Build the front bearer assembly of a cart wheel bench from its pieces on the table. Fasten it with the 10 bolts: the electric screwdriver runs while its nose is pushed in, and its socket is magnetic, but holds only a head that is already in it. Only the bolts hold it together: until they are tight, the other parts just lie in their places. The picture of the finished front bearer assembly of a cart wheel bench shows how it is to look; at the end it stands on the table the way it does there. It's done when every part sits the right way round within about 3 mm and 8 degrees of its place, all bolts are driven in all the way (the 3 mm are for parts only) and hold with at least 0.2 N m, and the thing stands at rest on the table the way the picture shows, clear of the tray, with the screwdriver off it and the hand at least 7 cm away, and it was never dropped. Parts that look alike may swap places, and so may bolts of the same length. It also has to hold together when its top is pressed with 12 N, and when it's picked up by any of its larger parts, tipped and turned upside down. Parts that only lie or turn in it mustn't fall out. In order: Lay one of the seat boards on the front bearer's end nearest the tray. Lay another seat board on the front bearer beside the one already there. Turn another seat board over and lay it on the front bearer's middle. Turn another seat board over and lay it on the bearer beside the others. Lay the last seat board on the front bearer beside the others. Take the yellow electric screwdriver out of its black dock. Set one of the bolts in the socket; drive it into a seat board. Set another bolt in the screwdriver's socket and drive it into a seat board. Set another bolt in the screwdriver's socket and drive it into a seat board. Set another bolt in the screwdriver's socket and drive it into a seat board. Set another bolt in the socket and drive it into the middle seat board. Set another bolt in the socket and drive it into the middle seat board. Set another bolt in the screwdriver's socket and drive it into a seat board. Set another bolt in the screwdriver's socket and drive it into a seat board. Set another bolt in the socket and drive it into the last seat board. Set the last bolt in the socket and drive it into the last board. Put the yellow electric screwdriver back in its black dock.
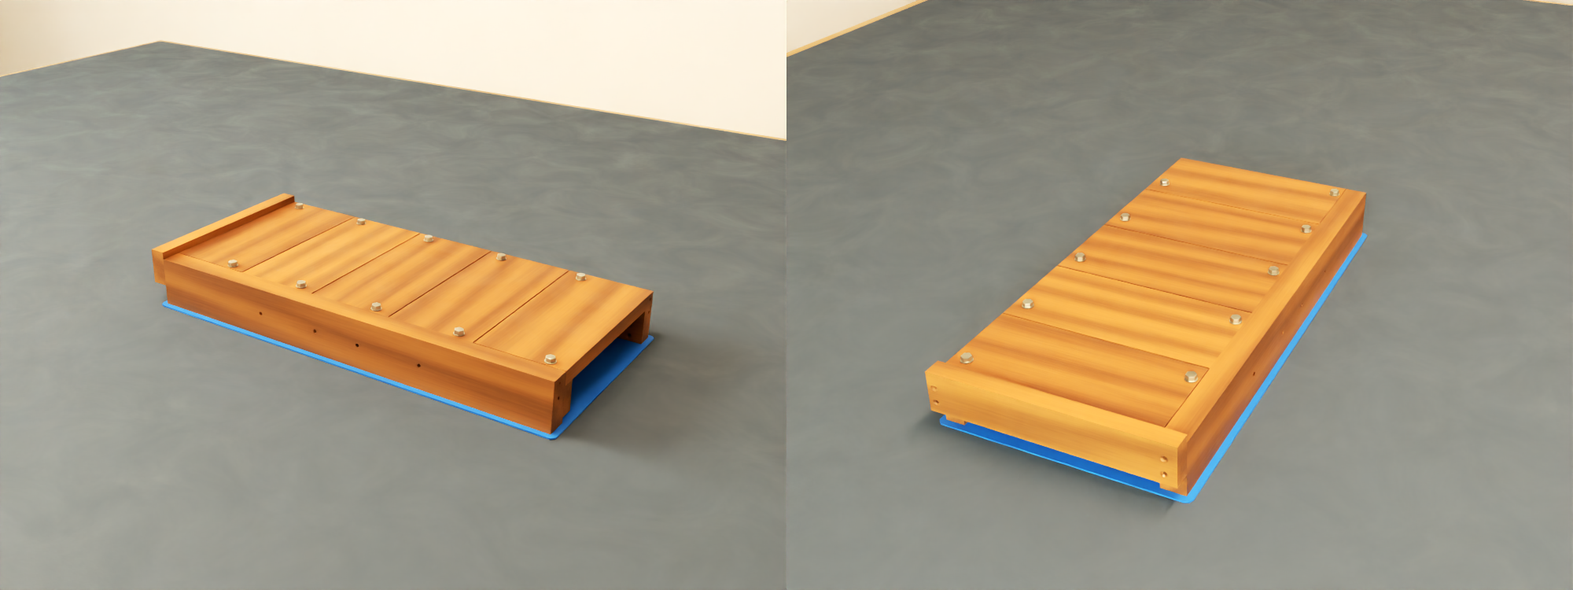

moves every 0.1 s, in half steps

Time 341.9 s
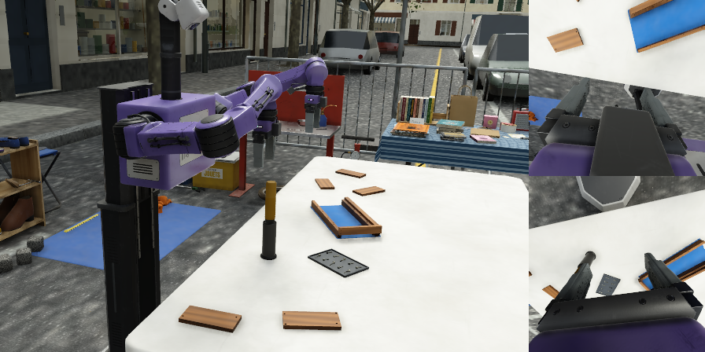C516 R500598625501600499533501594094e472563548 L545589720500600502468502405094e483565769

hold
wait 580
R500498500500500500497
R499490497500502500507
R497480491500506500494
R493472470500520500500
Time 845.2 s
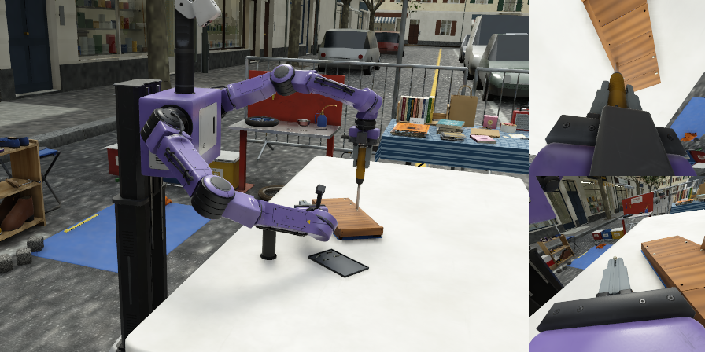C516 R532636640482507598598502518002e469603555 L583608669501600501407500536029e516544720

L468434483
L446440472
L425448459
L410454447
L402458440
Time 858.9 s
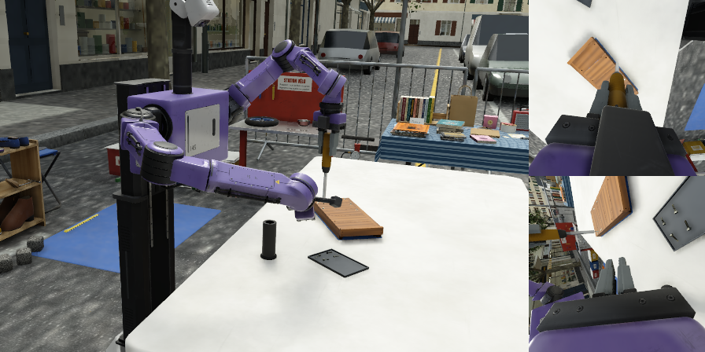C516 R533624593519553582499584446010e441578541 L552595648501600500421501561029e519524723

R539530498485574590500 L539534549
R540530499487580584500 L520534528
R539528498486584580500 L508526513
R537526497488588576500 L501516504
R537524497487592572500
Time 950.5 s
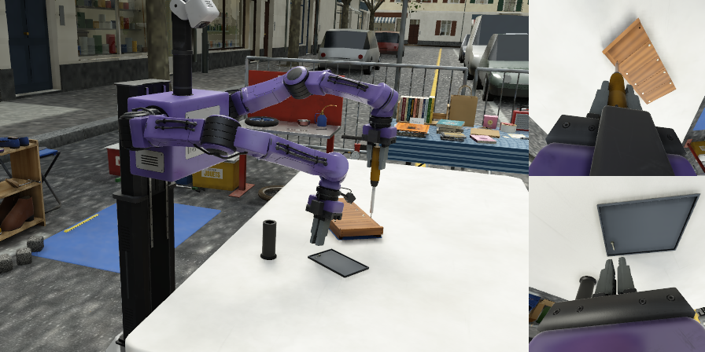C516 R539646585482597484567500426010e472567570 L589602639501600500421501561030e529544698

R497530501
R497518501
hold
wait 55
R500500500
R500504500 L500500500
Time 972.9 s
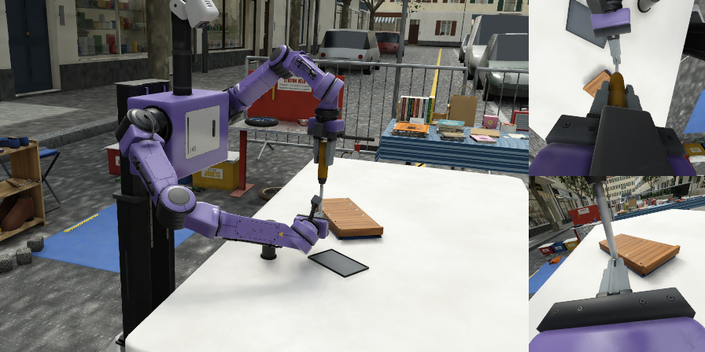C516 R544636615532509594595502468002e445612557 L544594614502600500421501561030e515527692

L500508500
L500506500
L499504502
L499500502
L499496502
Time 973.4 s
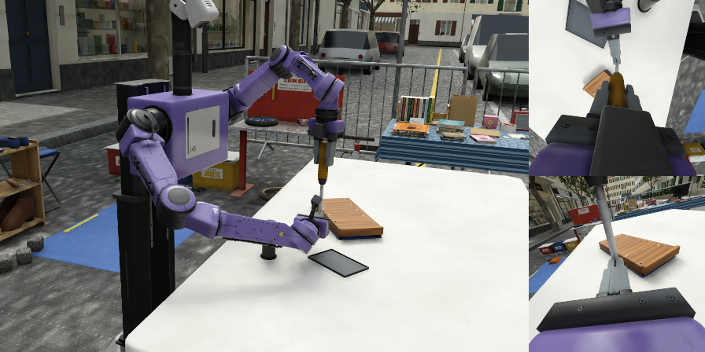C516 R544636615532509594595501468002e445612557 L544594614502600500421501561030e515527692

L500496500
L500496500
hold
L500498500
hold
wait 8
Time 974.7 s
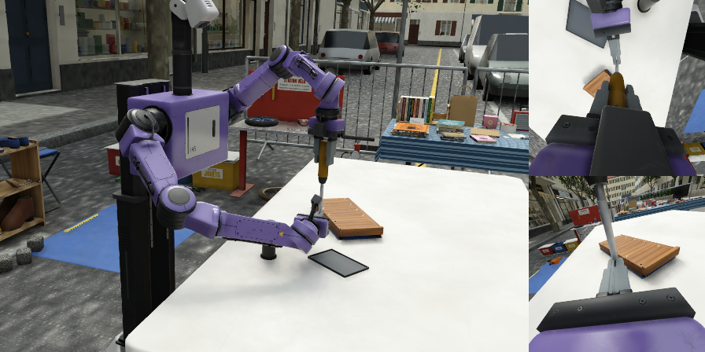C516 R544636615532508594595501468002e445612557 L544594614501600500421501561030e515527692

R500500500500500500514
R500500500500500500508
hold
hold
hold
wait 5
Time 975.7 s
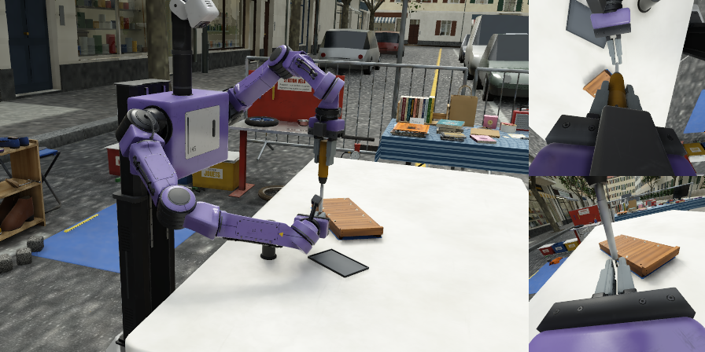C516 R544636615532508594595501468010e445612557 L544594614501600500421501561030e515527692

R498498499
R496498492 L500492500
R493498483 L500484500
R487490468 L506478506
R483478455 L517478514
R479456443 L538488525
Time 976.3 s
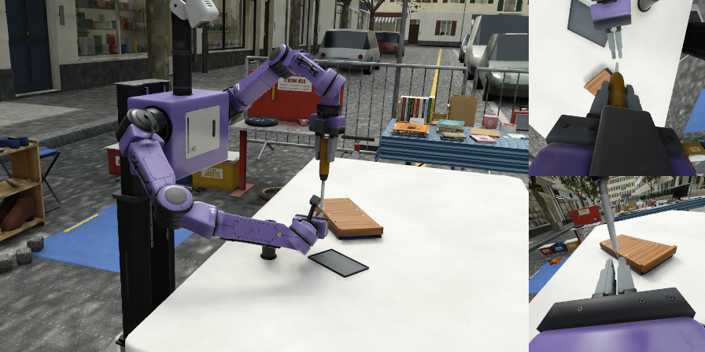C516 R543634610532508594595502468010e443611554 L545591615501600500421501561030e515526693

R476434437 L562504537e526518523
R475414435 L574522545
R475400435 L574534545
R474398437 L560542536
R476404439 L542544524
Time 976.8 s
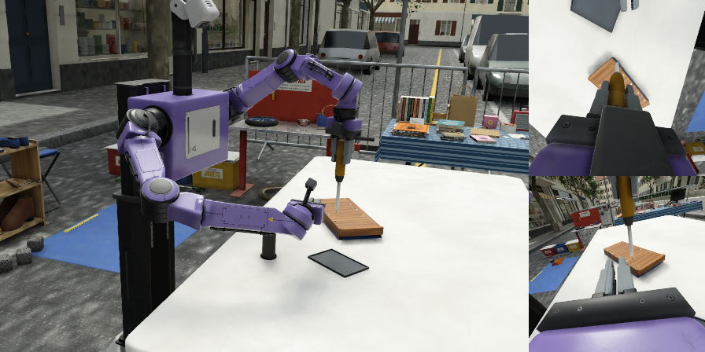C516 R538617596533508594594501467010e436603546 L559596623501600500421501561030e520531697

R478424451 L523540514
R487442464 L513530506
R492464480 L505518504
hold
hold
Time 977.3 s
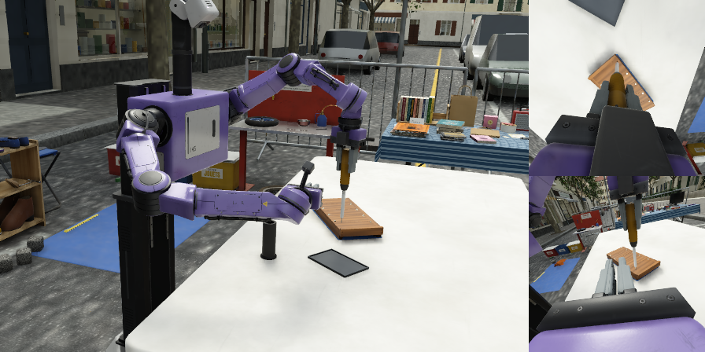C516 R535605589532508594595502467010e433598543 L563602625501600500421501561030e523533697

hold
hold
hold
hold
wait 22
L500500500
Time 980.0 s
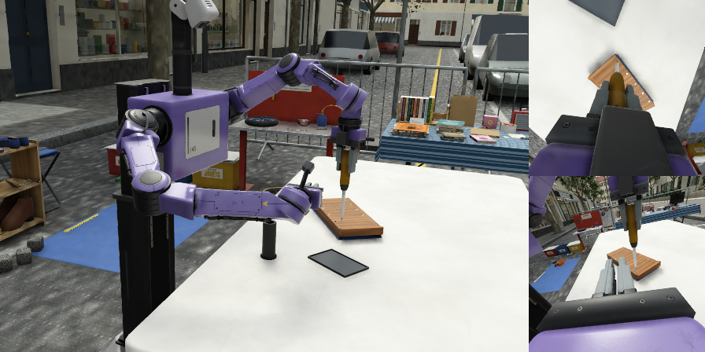C516 R535605589532508594595502468010e433598543 L563602625501600500421501561030e523533697

L499504502
L501510503
L501514504
L501516504
L499514502
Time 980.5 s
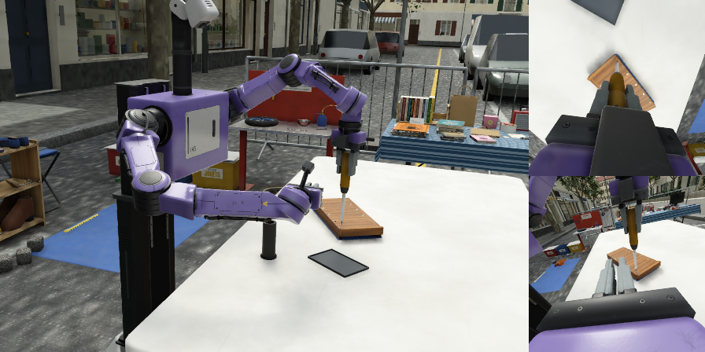C516 R535605589532508594595502468010e433598543 L563605625501600500421501561030e523534698

L499512502
L498508499
L497506501
L497506501
hold
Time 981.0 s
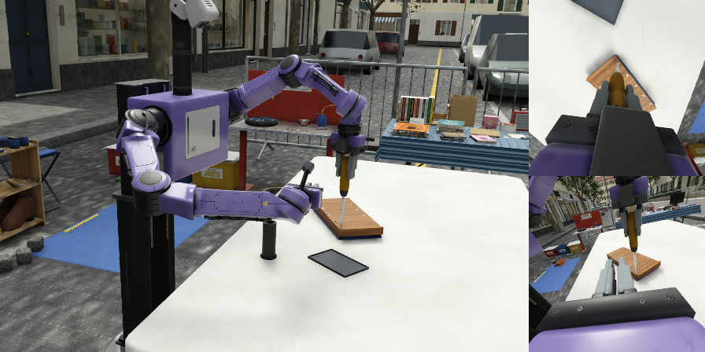C516 R535605589532508594595502468010e433598543 L563607625501600500421501561030e523535698

L500502500
L500500500
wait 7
L498500499
L498502499
L498506499
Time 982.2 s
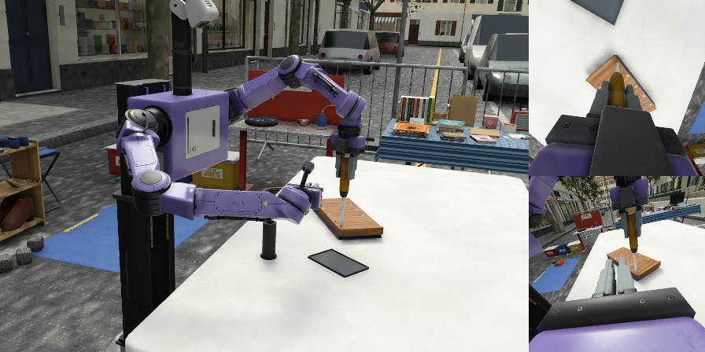C516 R535605589532508594595502468010e433598543 L563608625501600500421501561030e524535698

L500510500
L500512500
L497512501
L497510501
L497512501
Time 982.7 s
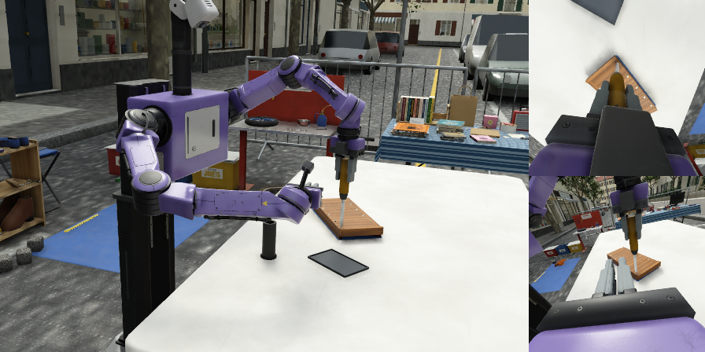C516 R535605589532508594595502468010e433598543 L562609625502600500421502561030e524535697

L500512500
hold
hold
L499510502
hold
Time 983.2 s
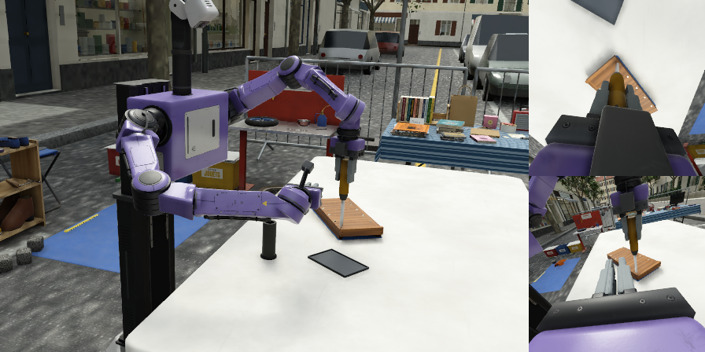C516 R535605589532508594595502468010e433598543 L562610625502600500421502561030e524536697

hold
L500510500
hold
L500510500
L502510501
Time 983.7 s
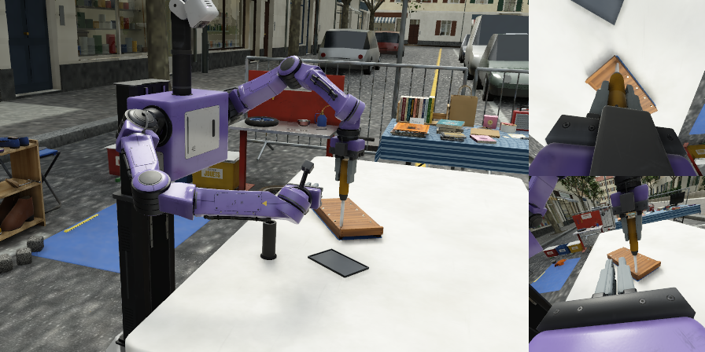C516 R535605589532508594595502468010e433598543 L562610625502600500421502561030e524536697

hold
hold
L500510500
hold
L500512500
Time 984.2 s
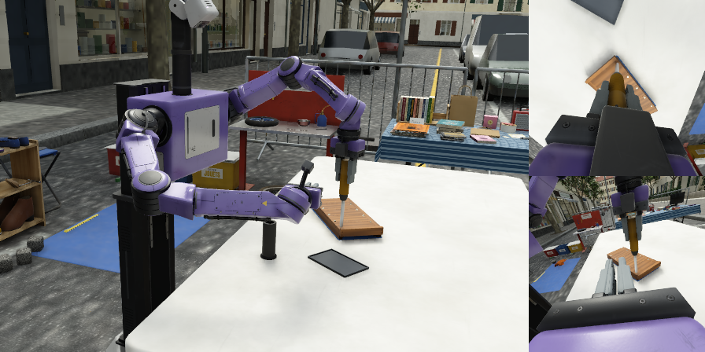C516 R535605589532508594595502468010e433598543 L563610625502600500421501561030e524536697

hold
hold
hold
hold
hold
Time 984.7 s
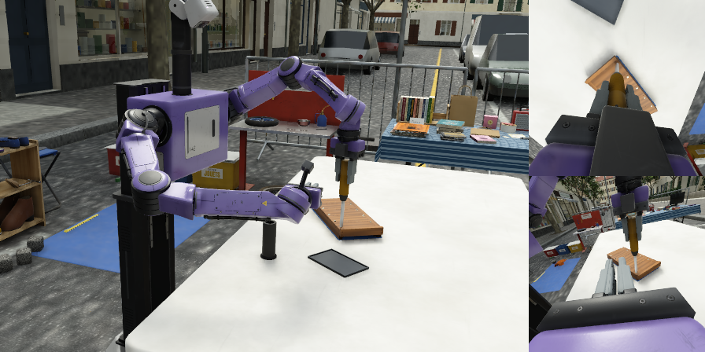C516 R535605589532508594595502468010e433598543 L563611625502600500421501561030e524536697

hold
L499510502
hold
L501512503
hold
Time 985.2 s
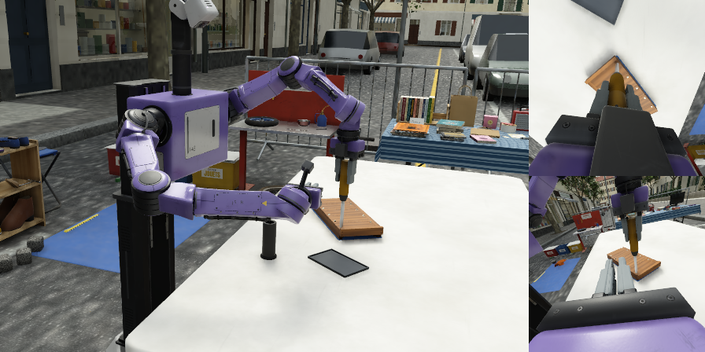C516 R535605589532508594595502468010e433598543 L562611625502600500421502561030e524536697

hold
L500510500
hold
L500510500
L500512500
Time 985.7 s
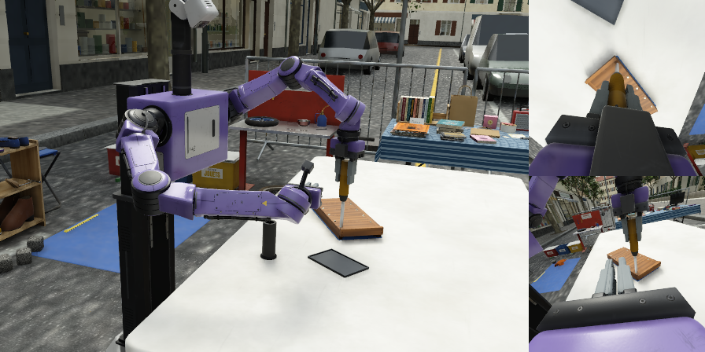C516 R535605589532508594595502468010e433598543 L563611625502600500421501561030e524536697

hold
hold
hold
hold
hold
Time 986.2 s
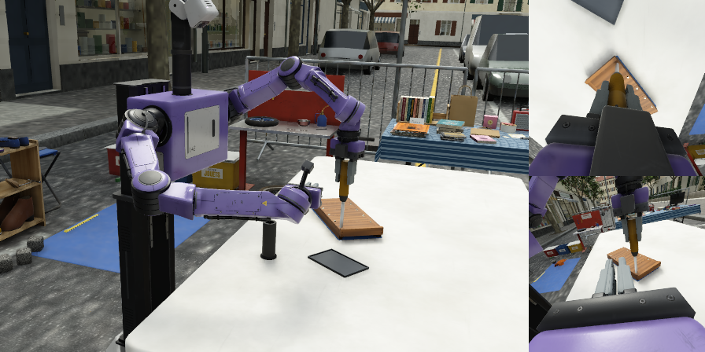C516 R535605589532508594595502468010e433598543 L563611625502600500421501561030e524536697

hold
hold
hold
hold
L500512500
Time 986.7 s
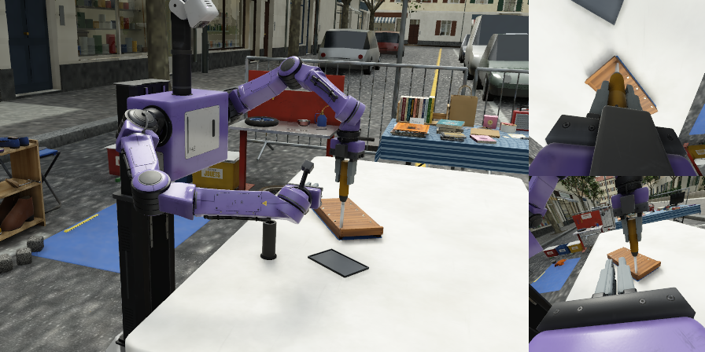C516 R535605589532508594595502468010e433598543 L563611625502600500421501561030e524536697

hold
hold
L500512500
hold
hold
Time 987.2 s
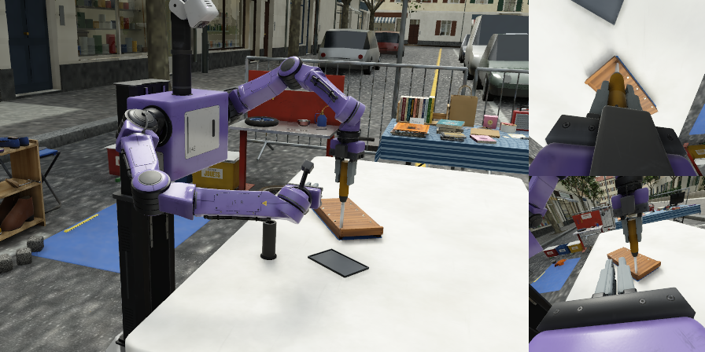C516 R535605589532508594595502468010e433598543 L563612625502600500421501561030e524536697

L500512500
hold
hold
hold
hold
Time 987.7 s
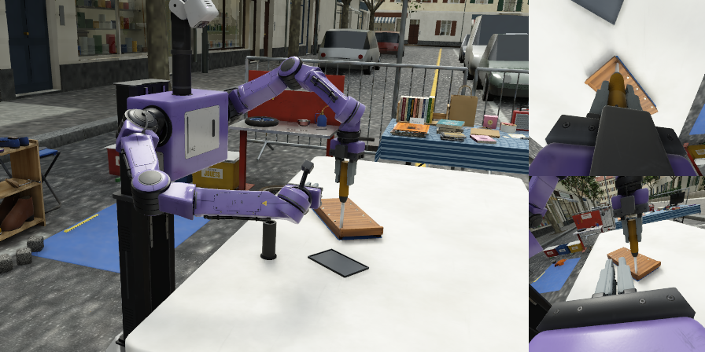C516 R535605589532508594595502468010e433598543 L563612625502600500421501561030e524536697

hold
hold
hold
hold
hold
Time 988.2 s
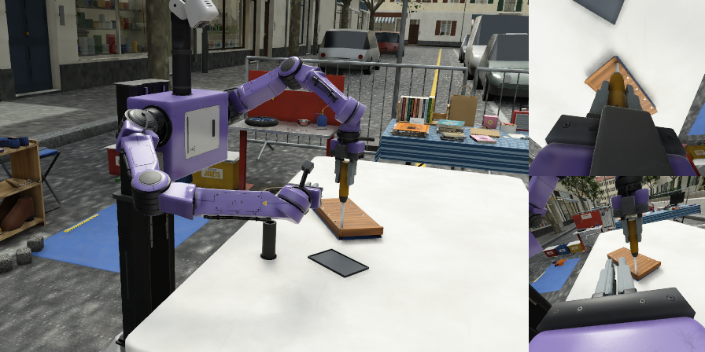C516 R535605589532508594595502468010e433598543 L563612625502600500420501560030e524536697

hold
hold
hold
hold
hold
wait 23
